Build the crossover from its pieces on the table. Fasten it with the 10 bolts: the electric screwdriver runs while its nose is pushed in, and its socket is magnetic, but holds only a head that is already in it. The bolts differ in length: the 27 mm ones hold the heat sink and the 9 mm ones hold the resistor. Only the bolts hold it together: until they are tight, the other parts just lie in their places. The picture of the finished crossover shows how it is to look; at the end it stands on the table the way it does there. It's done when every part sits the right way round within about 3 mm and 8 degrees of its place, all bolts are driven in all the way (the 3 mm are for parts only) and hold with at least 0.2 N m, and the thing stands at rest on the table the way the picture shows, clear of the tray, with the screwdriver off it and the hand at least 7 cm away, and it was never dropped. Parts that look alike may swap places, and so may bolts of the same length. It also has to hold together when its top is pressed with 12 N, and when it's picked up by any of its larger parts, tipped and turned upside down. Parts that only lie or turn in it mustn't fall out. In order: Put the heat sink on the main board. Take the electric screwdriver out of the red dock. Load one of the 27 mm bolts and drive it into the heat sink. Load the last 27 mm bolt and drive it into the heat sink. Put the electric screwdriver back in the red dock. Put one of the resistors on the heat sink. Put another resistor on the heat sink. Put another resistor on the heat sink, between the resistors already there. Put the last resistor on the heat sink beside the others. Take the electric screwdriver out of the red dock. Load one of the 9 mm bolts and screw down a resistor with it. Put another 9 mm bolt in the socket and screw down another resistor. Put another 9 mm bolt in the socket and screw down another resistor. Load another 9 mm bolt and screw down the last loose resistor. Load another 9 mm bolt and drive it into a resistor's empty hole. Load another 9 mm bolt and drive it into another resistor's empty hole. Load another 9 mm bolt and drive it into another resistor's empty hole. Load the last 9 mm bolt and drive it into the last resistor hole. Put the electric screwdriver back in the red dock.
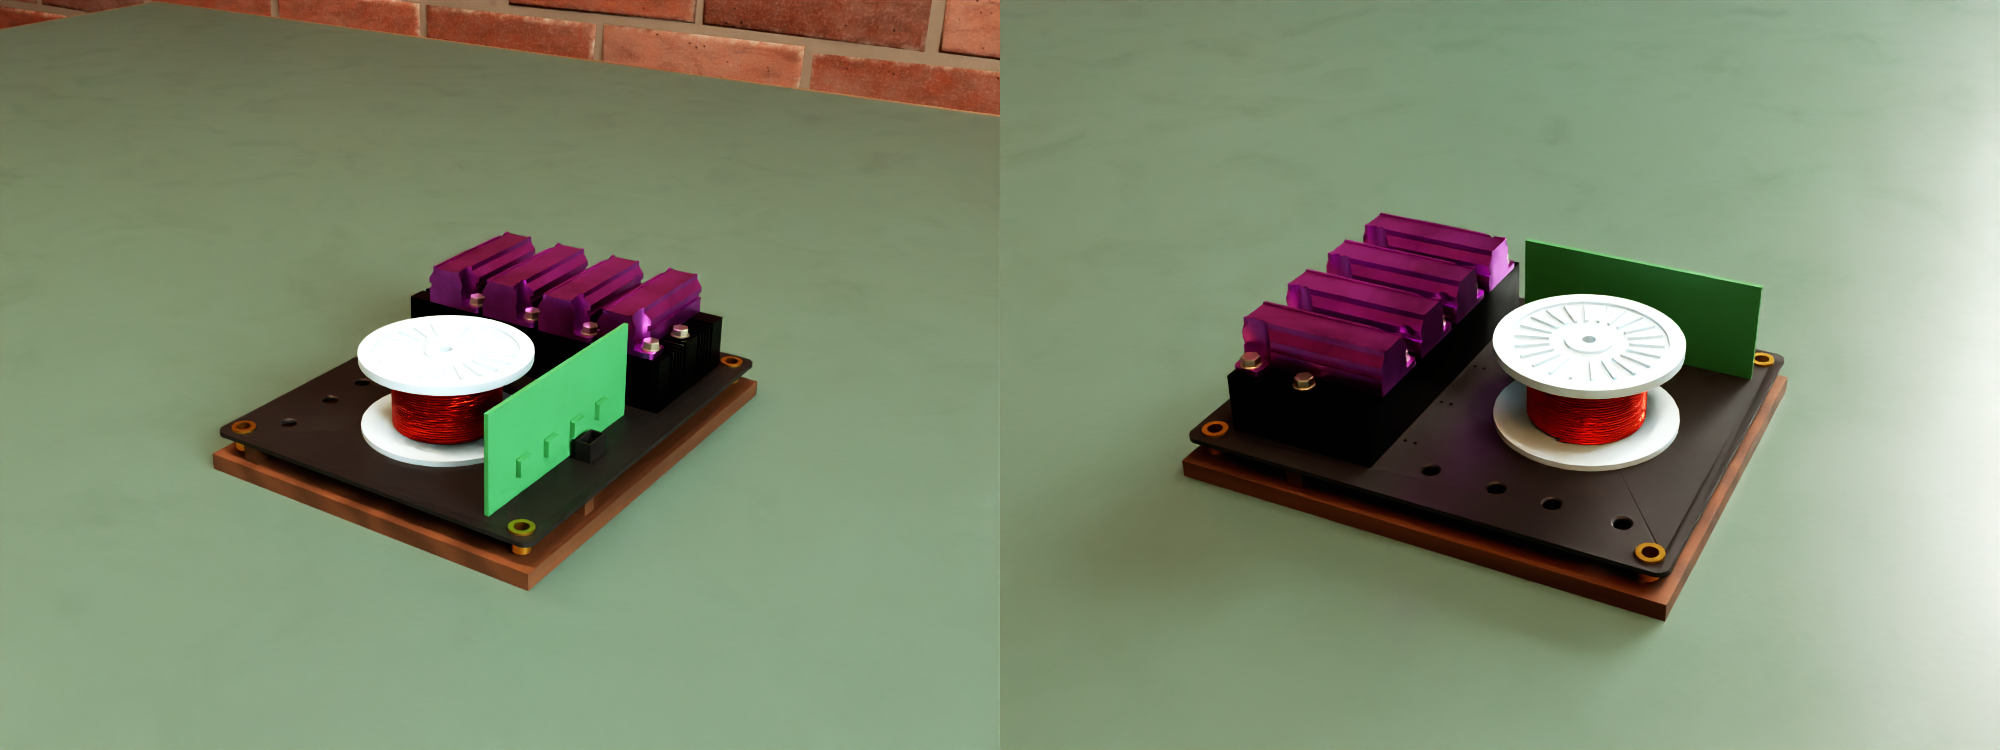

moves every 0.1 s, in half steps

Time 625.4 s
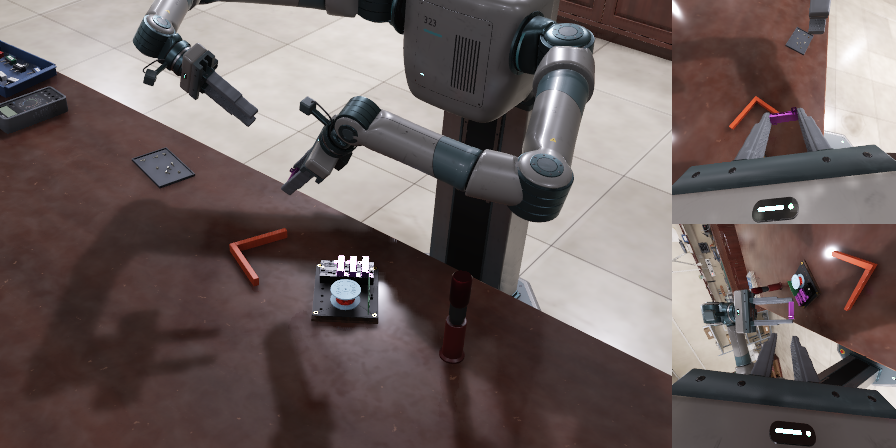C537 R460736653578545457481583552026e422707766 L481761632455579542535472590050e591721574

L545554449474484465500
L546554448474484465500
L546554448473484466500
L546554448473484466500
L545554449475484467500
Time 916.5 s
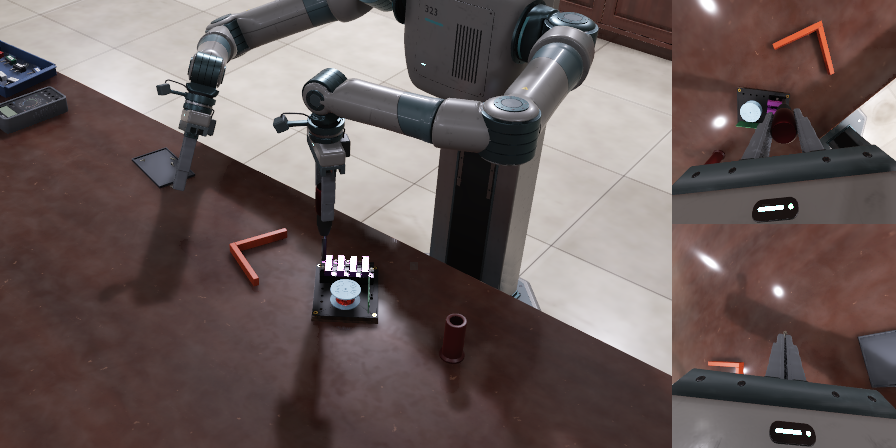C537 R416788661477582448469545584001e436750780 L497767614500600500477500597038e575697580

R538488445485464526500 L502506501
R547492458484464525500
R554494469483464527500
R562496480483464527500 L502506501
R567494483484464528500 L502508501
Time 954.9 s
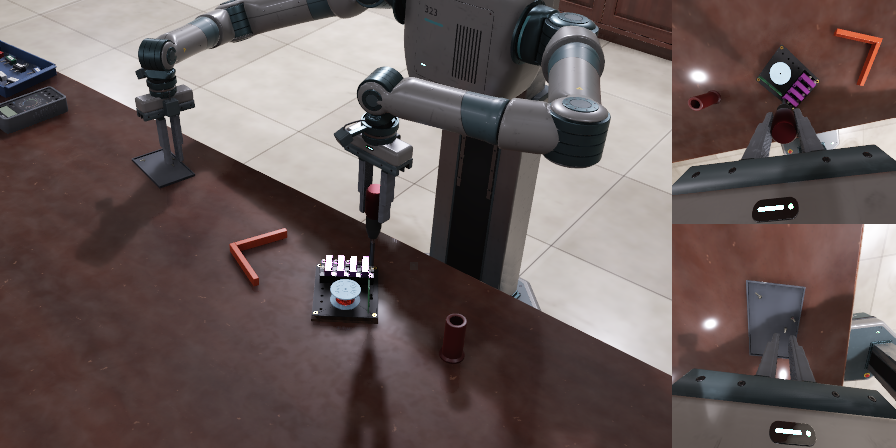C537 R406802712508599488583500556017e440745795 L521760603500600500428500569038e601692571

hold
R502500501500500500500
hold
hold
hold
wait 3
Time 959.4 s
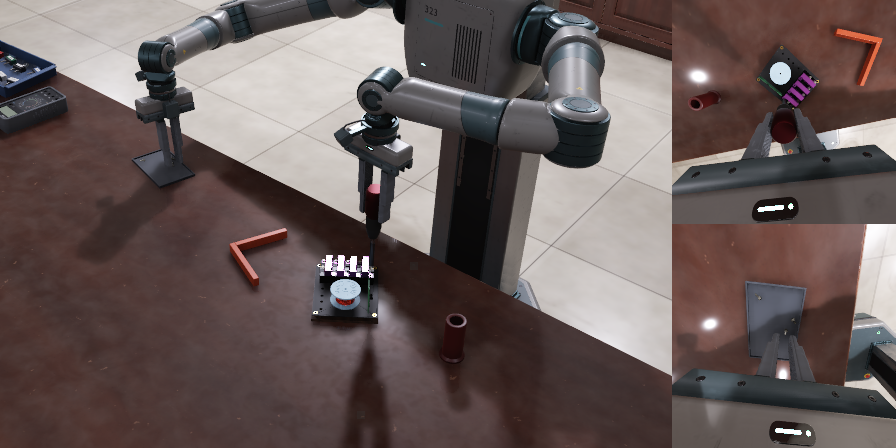C537 R405803712508599488583500556017e440746795 L521760603500600500428500569038e601692571

hold
hold
hold
hold
hold
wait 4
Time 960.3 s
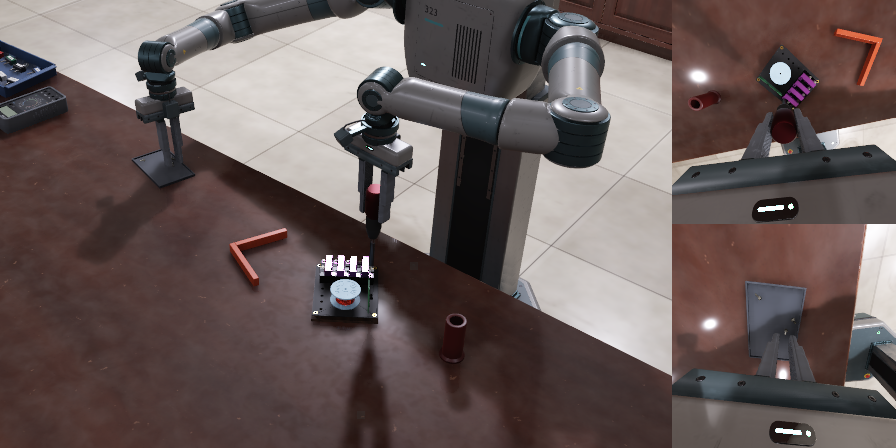C537 R405803712508599488583500556017e440746795 L521760603500600500428500569038e601692571

hold
hold
hold
hold
hold
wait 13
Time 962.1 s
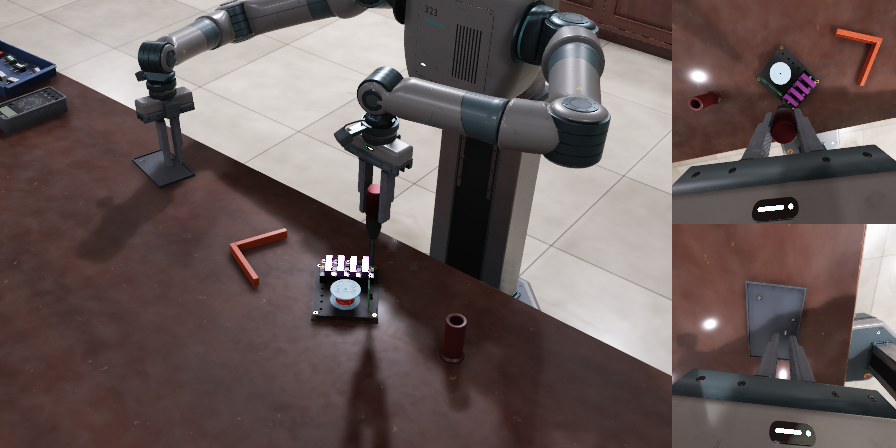C537 R405803712508599488583500556017e440746795 L521760603500600500428500569038e601692571

hold
hold
hold
hold
hold
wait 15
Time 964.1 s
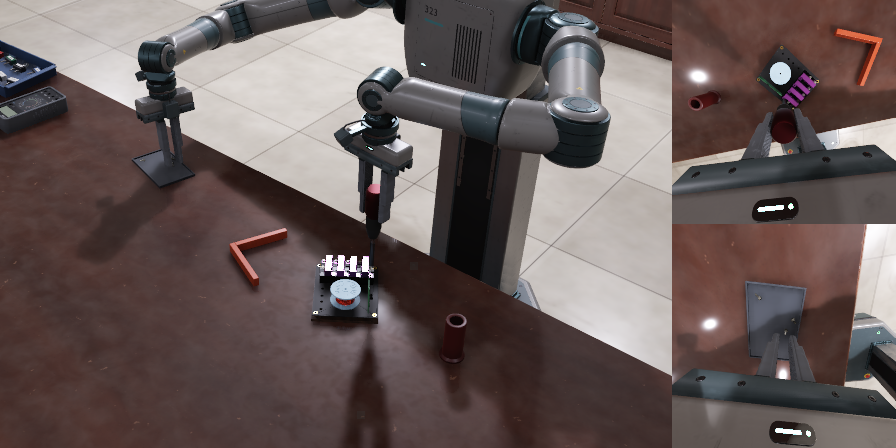C537 R405803712508599488583500556017e440746795 L521760603500600500428500569038e601692571

R503496502500500500494 L504498500
L503504499
R504498500 L503508499
R503500499 L502514501
R503502499 L502516501
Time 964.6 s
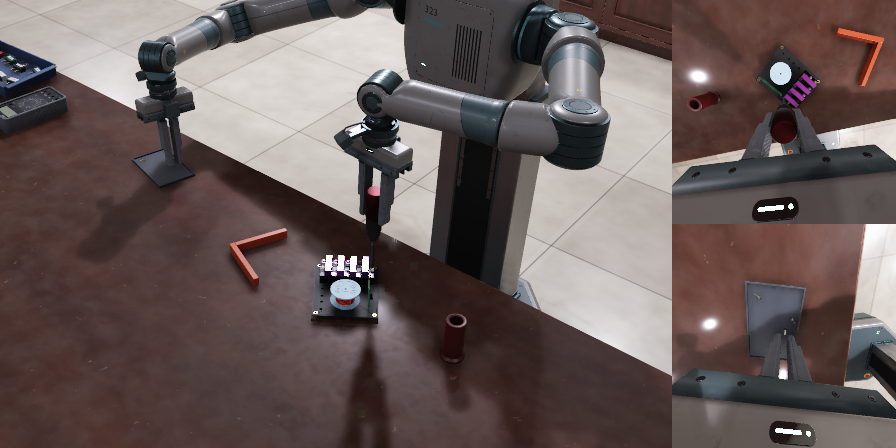C537 R406803712508599488583500556011e440746795 L521761603500600500428500569038e601693571

R502506501 L502514501
R502510501 L503508499
R503512502
R502510501 L504500500
R502506501
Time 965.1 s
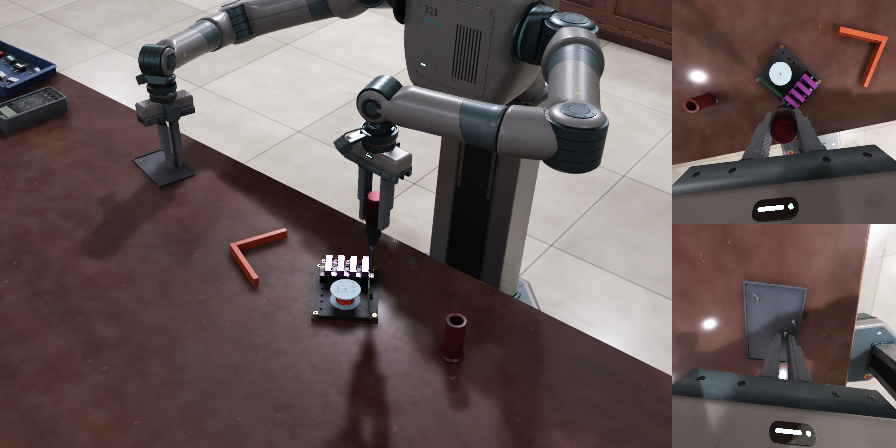C537 R406805712508599488583500556011e440746795 L521764603500600500428500569038e601694571

R502502501 L502500501
hold
R503500502500500500488
hold
L504498500
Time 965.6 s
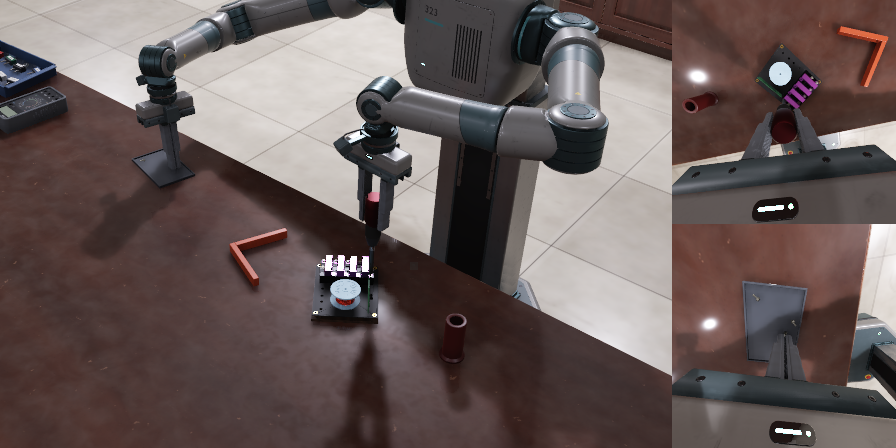C537 R406806712508599488583500556001e440747795 L521764603500600500428500569038e600695571

hold
hold
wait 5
L502496501498500499500
hold
hold
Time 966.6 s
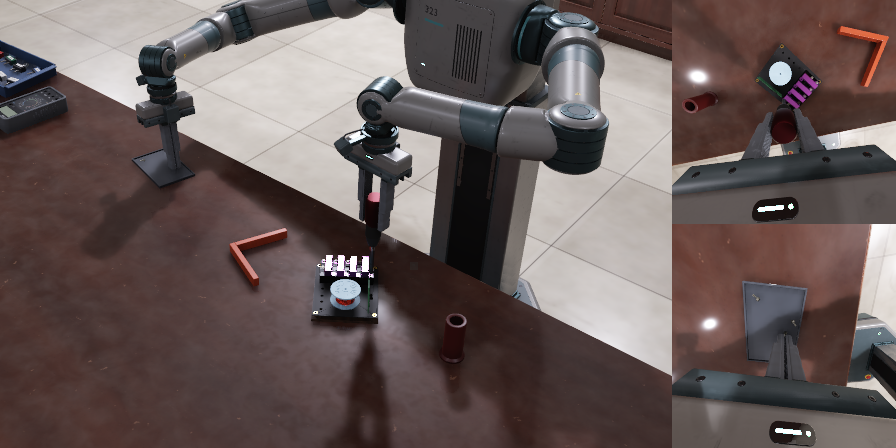C537 R406806712508599488583500556001e440747795 L521764603500600500428500569038e600695571

hold
hold
hold
hold
hold
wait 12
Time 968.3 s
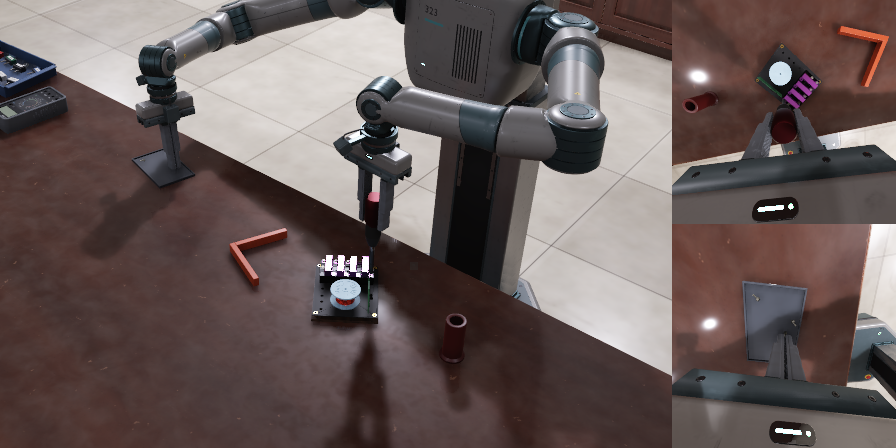C537 R406806712508599488583500556001e440747795 L521764603500600500428500569038e600695571

hold
R502498501 L503498499
R502494501 L503500499
R502486501 L504504500
R504472500 L504510500e500502500
R505460498500502500500 L504512500
R511454492501506498500 L504510500
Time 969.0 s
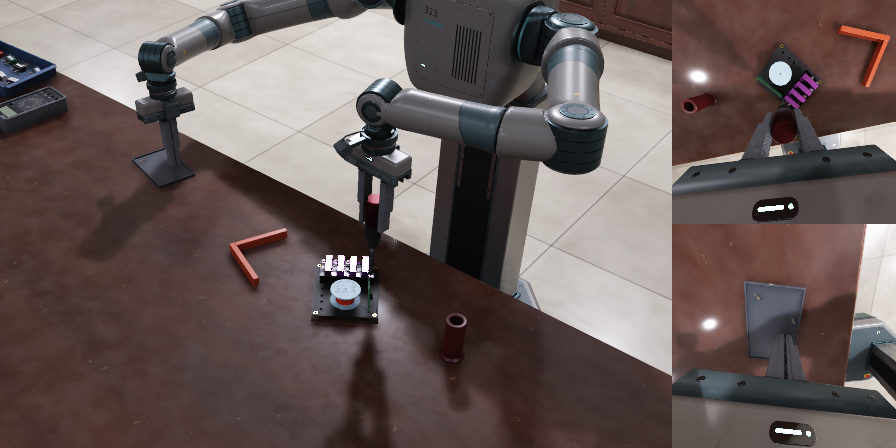C537 R406802713508599488583500556001e440746795 L521766603500600500428500569038e600695571

R515454486501512494500 L503510499
R524464477502522488500
R533474470504530481500e492508466
R538484464503536479500e489502466
R539488460504538477500e487494470 L504508500
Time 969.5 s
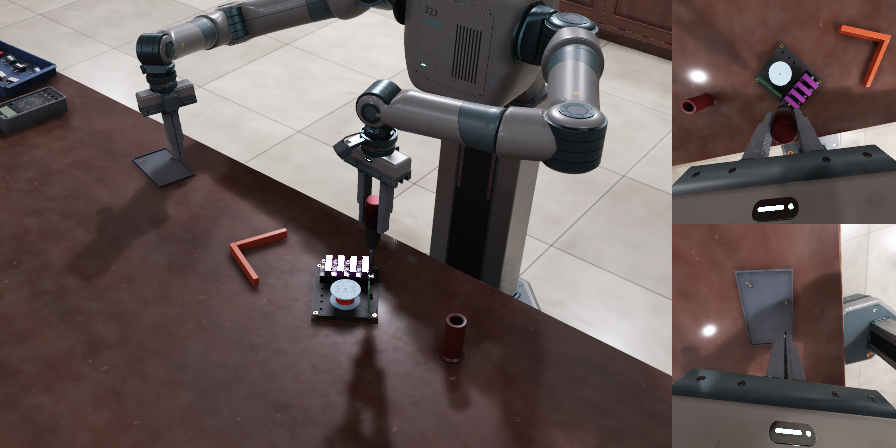C537 R410795708515598488591491541001e438745791 L521766603500600500428500569038e600695571

R542494457502540476500e485492473
R542494457502540476500
R542494457502542476500
R543492456505542475500
R543492456507540476500
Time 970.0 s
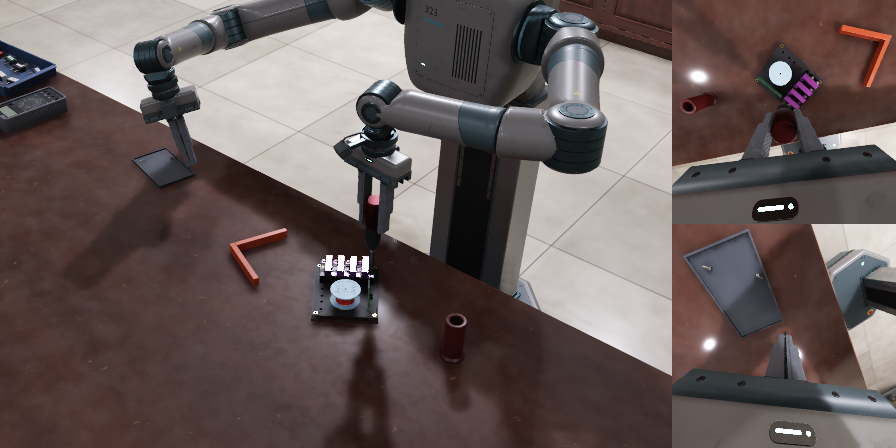C537 R419795699528595484596473512001e436746785 L521766603500600500428500569038e600695571

R543492456508538474500
R542492457509538475500e495508468
R543492460510538474500e492500470
R543492460512538475500
R543490460513536473500 L503508499
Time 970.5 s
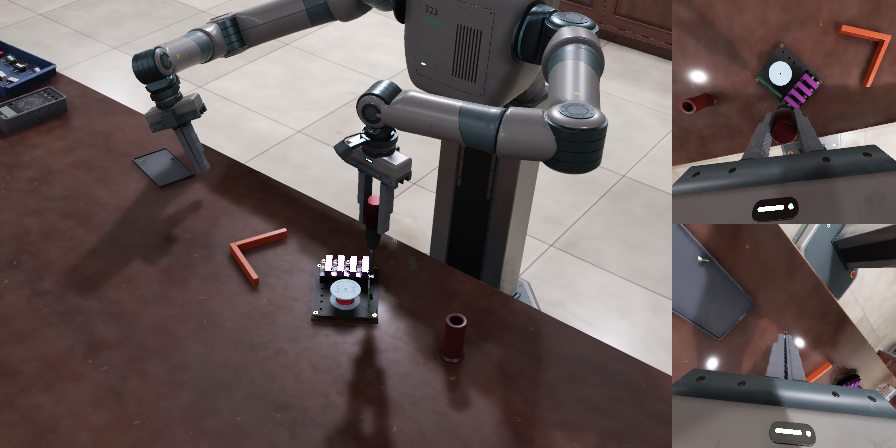C537 R428794690541589481588456482001e435748779 L521766603500600500428500569038e600695571

R544490458513536473500
R544488458515536474500 L503508499
R544490458515536474500
R544492458515536474500
R541492459516536472500
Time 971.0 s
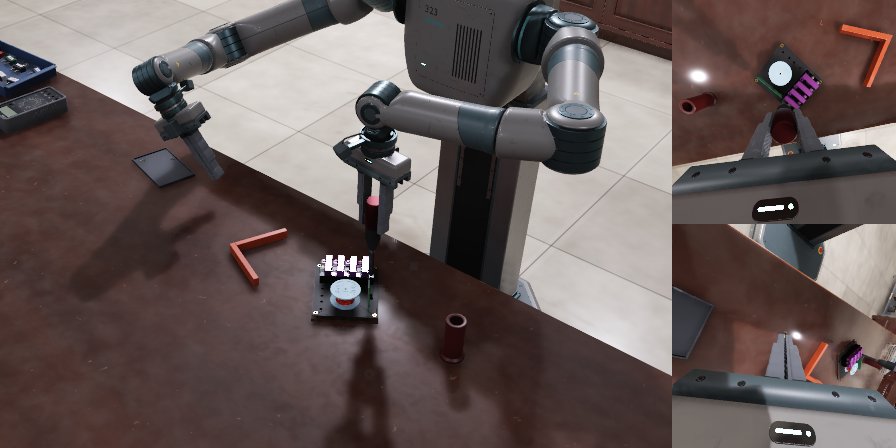C537 R437792681552582478570444455001e435753772 L521767603500600500428500569038e600695571

R542490457518534471500 L503508499
R541490459520532472500
R541490459523530472500
R541490459523530472500 L503508499
R542488457523530472500
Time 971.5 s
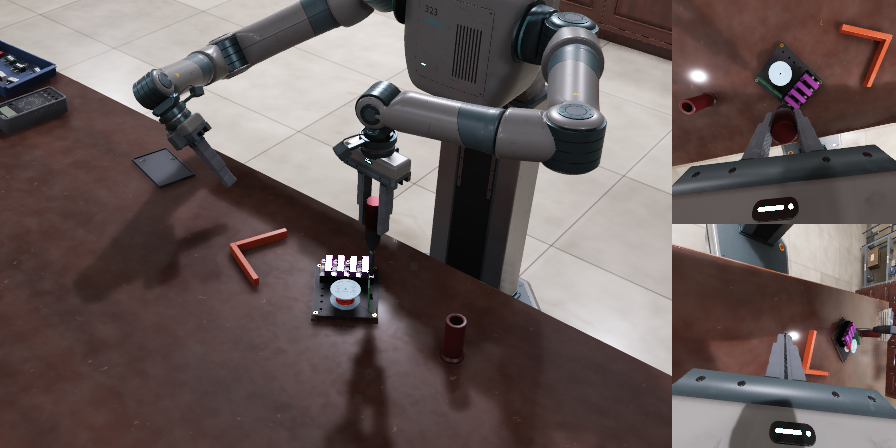C537 R446790672563574476543441432001e436756765 L521767603500600500428500569038e600695571

R541490459523530472500
R540490458523530472500
R540490458523528472500
R540490458524528470500 L504506500499500502500
R542490457526526471500
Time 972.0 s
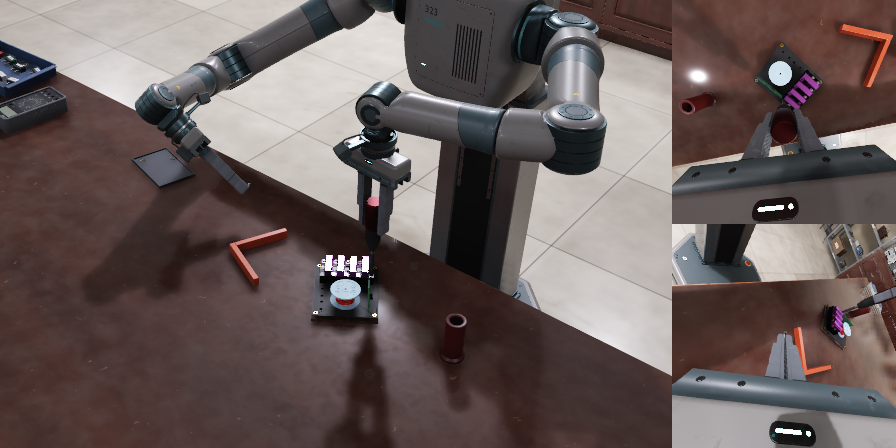C537 R454789663572564473515448416001e438760758 L521767603500600500428500569038e600695571

R541490459527526472500 L503508499
R541490459528524470500
R539490460528522470500e513520457
R540490458529520468500
R540488458530520471500 L503508499
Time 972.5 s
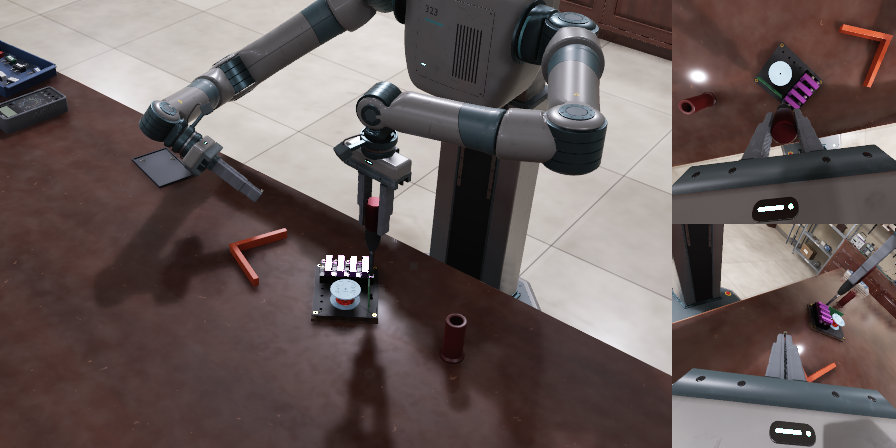C537 R462787654581552472489467406001e440764751 L521767603500600500428500569038e600695571

R540488458530520471500
R539488460530520471500
R537490463527518472500
R533492466525518475500 L502508501
R526492474520514481500
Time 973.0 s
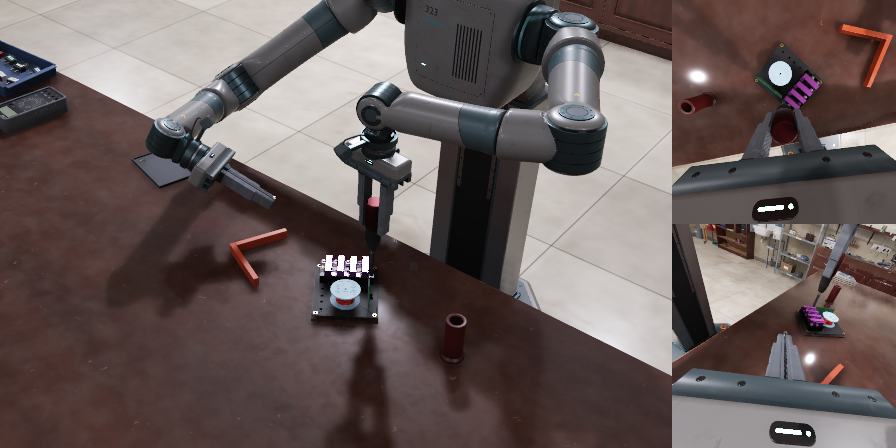C537 R470785646586541471471492405001e443767744 L521767603500600500428500569038e600695571

R519494483514510487500
R511496492
R506498497502502497500
hold
hold
